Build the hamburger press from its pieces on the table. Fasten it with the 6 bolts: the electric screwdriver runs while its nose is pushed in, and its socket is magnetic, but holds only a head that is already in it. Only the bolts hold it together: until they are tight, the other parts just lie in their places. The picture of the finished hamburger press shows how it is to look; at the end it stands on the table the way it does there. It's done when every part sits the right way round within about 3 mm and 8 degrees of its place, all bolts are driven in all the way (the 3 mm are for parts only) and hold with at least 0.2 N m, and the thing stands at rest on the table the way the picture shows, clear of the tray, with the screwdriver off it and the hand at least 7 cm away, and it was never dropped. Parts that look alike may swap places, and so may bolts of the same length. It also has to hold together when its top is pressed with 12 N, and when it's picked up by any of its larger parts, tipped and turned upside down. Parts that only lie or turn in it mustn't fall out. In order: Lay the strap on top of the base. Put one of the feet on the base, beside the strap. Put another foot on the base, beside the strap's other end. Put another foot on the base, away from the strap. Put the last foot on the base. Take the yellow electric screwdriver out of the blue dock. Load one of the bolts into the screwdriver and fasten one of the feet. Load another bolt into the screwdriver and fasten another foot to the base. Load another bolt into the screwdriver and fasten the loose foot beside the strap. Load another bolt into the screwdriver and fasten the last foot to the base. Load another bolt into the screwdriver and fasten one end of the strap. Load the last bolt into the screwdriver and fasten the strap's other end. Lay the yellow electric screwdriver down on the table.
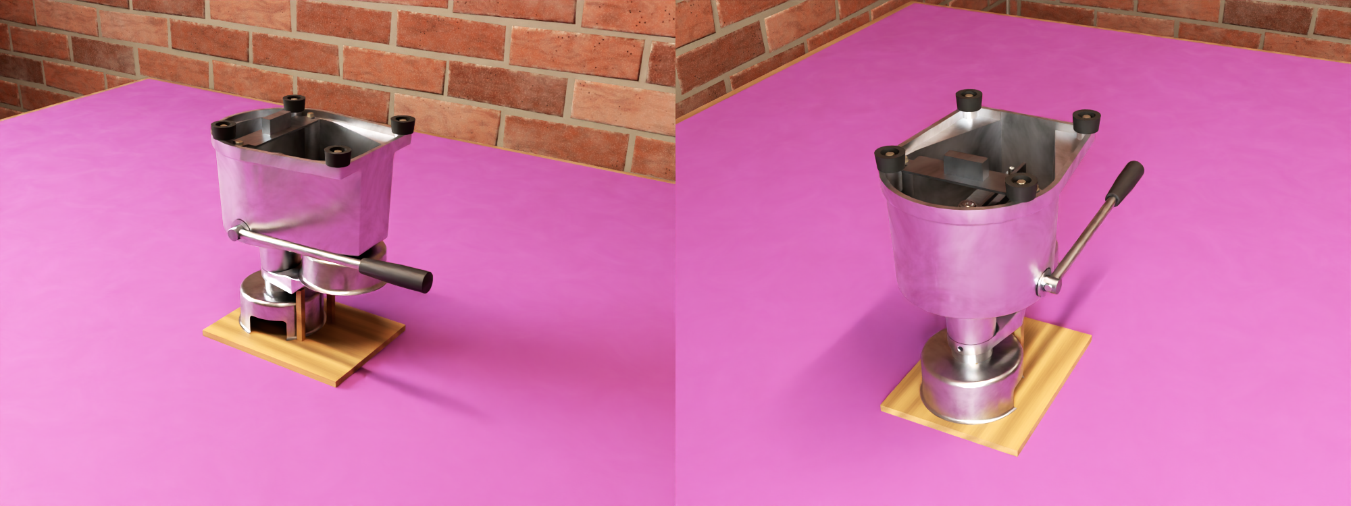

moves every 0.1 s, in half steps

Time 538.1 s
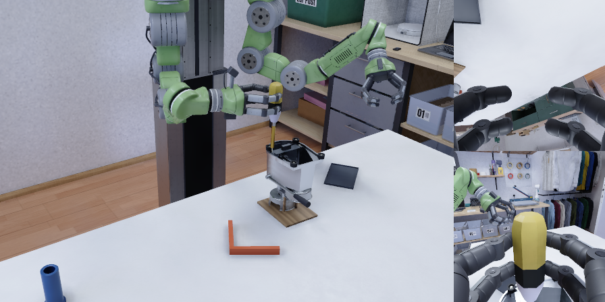C527 R531621566597506524524501403025t519479646i518521645m482521646r482479645e457646621 L624642615508572431596476486035t518525631i518475631m482475631r482525631e564643686

R499502503i501455471m501454471r501544473
Ri501455471m501454471r501544473
R498502501i501455472m501454471r501544473
Ri501455472m501454471r501544473
R497500503i501455472m501454471r501544473
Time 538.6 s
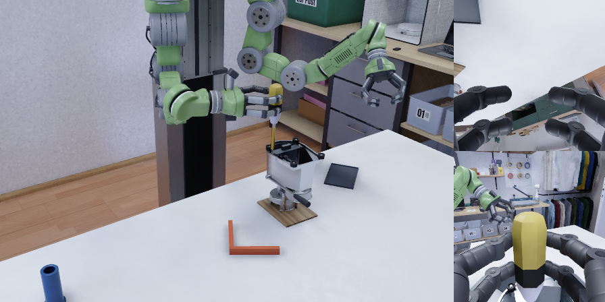C527 R531622566597506524524501403025t519479646i518521645m482521646r482479646e457646622 L624642615508572431596476486035t518525631i518475631m482475631r482525631e564643686

R497500503i501455472m501454471r501544473
R499502503i501455472m501454471r501544473
Ri501455472m501454471r501544473
Ri501455472m501454471r501544473
Ri501455472m501454471r501544473
Rt499532483i501455472m501454471r501544473
Ri501455472m501454471r501544473
Ri501455472m501454471r501544473
Rt500532483i501455472m501454471r501544473
Ri501455472m501454471r501544473
Ri501455472m501454471r501544473
Ri501455472m501454471r501544473
R496498502i501455472m501454471r501544473
R496502502i501455472m501454471r501544473
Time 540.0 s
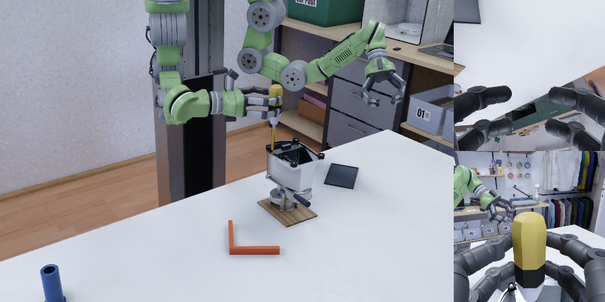C527 R531622566597506524524501403025t518479646i518521645m482521646r482479646e457647622 L624642615508572431596476486035t518525631i518475631m482475631r482525631e564643686

R498506501i501455472m501454471r501544473
R499508503i501455472m501454471r501544473
R499506503i501455472m501454471r501544473
R498506501i501455472m501454471r501544473
R498510501i501455472m501454471r501544473
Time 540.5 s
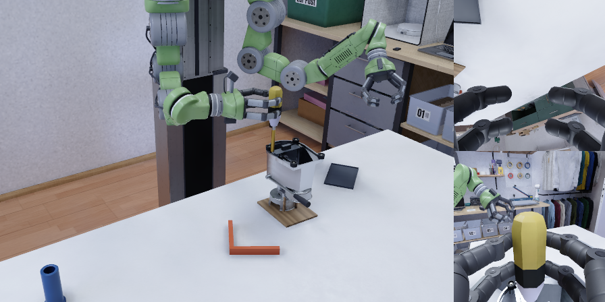C527 R531624566597506524524500403025t518479646i518521645m482521646r482479645e457647622 L624642615508572431596476486035t518525631i518475631m482475631r482525631e564643686

R501510502i501455472m501454471r501544473
Ri501455472m501454471r501544473
Ri501455472m501454471r501544473
Ri501455472m501454471r501544473
R496504502i501455472m501454471r501544473
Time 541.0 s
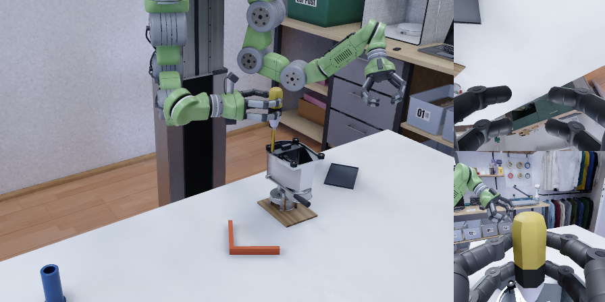C527 R531625566597506524524500403025t518479646i518521645m482521646r482479645e457647623 L624642615508572431596476486035t518525631i518475631m482475631r482525631e564643686

Ri501455472m501454471r501544473
R496506502i501455472m501454471r501544473
R496506500i501455472m501454471r501544473
Ri501455472m501454471r501544473
R497504499i501455472m501454471r501544473
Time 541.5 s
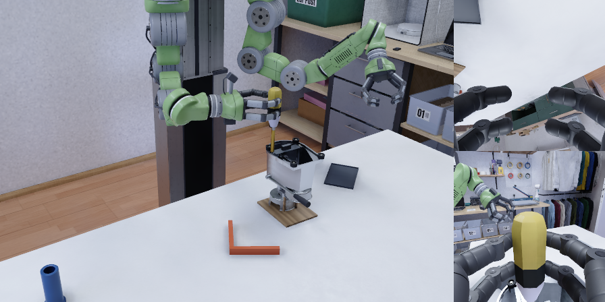C527 R531625566597506524524500403025t518479646i518521645m482521646r482479646e457648623 L624642615508572431596476486035t518525631i518475631m482475631r482525631e564643686

R499504498i501455472m501454471r501544473
R501504497i501455472m501454471r501544473
Ri501455472m501454471r501544473
R500504500i501455472m501454471
R500504500i501455472m501454471
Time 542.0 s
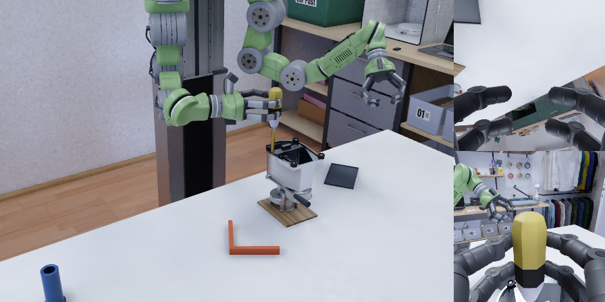C527 R531624566597506524524501403025t518479646i518521645m482521646r482479646e457647622 L624642615508572431596476486035t518525631i518475631m482475631r482525631e564643686

R501504502i501455472m501454471
Ri501455472m501454471
R500506504i501455472m501454471
R499506503
R496504502
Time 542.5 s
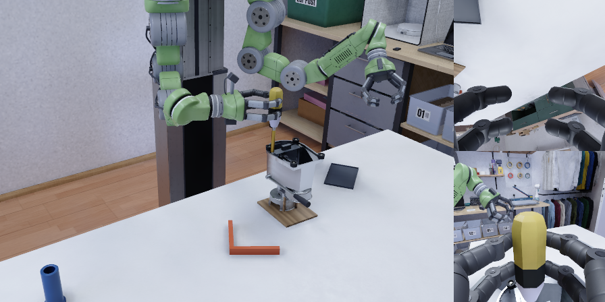C527 R531625566597506524524500403025t518479646i518521645m482521646r482479645e457648623 L624642615508572431596476486035t518525631i518475631m482475631r482525631e564643686

R496504500
hold
hold
hold
hold
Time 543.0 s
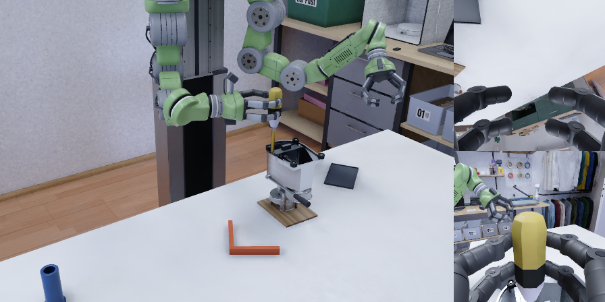C527 R531625566597506524524500403025t518479646i518521645m482521646r482479645e457648622 L624642615508572431596476486035t518525631i518475631m482475631r482525631e564643686

hold
hold
hold
hold
hold
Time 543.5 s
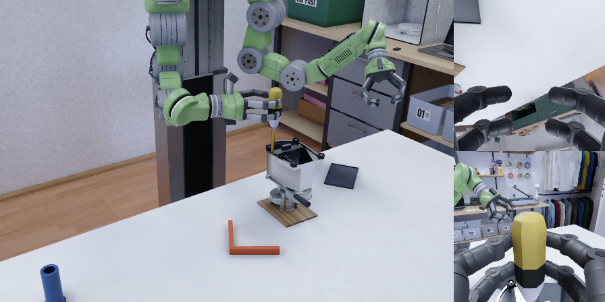C527 R531625566597506524524500403025t518479646i518521645m482521646r482479645e457648623 L624642615508572431596476486035t518525631i518475631m482475631r482525631e564643686

hold
R498506501
R498508501
hold
hold
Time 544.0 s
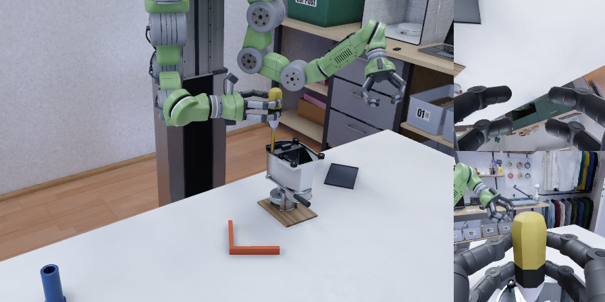C527 R531625566597506524524500403025t518479646i518521645m482521646r482479645e457648623 L624642615508572431596476486035t518525631i518475631m482475631r482525631e564643686

hold
hold
hold
hold
hold
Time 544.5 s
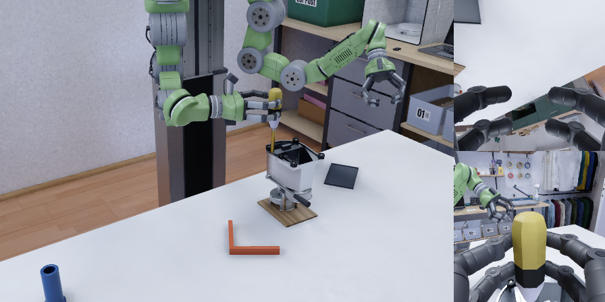C527 R531625566597506524524500403025t518479646i518521645m482521646r482479645e457648623 L624642615508572431596476486035t518525631i518475631m482475631r482525631e564643686

hold
hold
hold
hold
hold
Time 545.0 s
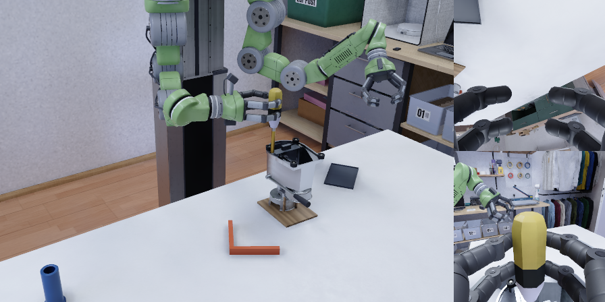C527 R531625566597506524524500403025t518479646i518521645m482521646r482479645e457648623 L624642615508572431596476486035t518525631i518475631m482475631r482525631e564643686

hold
hold
hold
hold
hold
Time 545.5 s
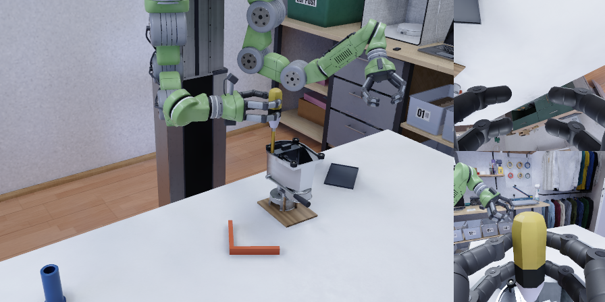C527 R531625566597506524524500403025t518479646i518521645m482521646r482479645e457648623 L624642615508572431596476486035t518525631i518475631m482475631r482525631e564643686

hold
hold
hold
hold
hold
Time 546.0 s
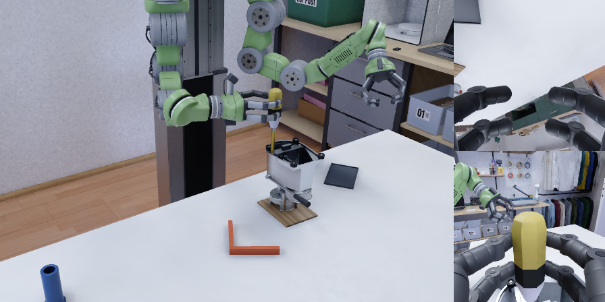C527 R531625566597506524524500403025t518479646i518521645m482521646r482479645e457648623 L624642615508572431596476486035t518525631i518475631m482475631r482525631e564643686

R498506501
R498508501
hold
hold
hold
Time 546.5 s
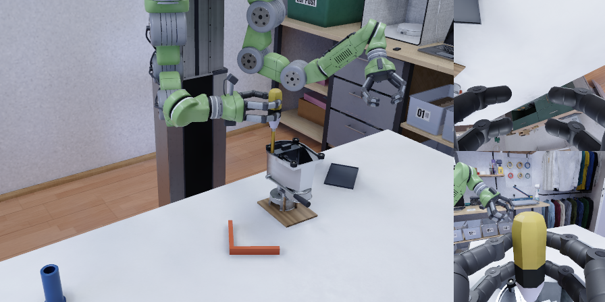C527 R531625566597506524524500403025t518479646i518521645m482521646r482479645e457648623 L624642615508572431596476486035t518525631i518475631m482475631r482525631e564643686

R498506501
hold
R498506501
hold
R498506501
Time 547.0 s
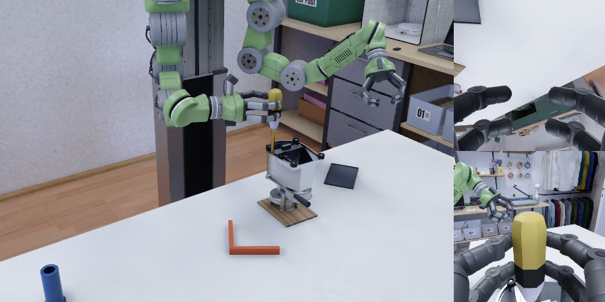C527 R531626566597506524524500403025t518479646i518521645m482521646r482479645e457648623 L624642615508572431596476486035t518525631i518475631m482475631r482525631e564643686

hold
R498506501
Rt501532483
R498506501
Rt500532483
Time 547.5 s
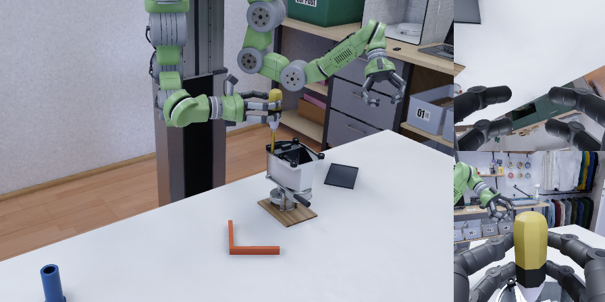C527 R531626566597506525525500403025t519481645i518522646m482522647r482480644e457648623 L624642615508572430596476486035t518525631i518475631m482475631r482525631e564643686

Rt500530484i500453469m500452468r500542475
hold
hold
Ri500453470
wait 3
Rt499530485
